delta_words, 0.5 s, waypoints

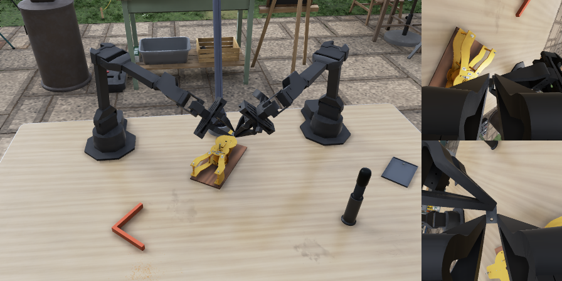R 71 703 980, 78 63 -3, -56 66 -50, 12. L 92 698 966, -69 72 7, -72 -68 -10, 6. Camera 918, 0 60 80, 100 0 0

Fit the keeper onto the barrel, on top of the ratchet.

R right 0 tipaway 0 close 10 L right 0 tipaway 0 open 15
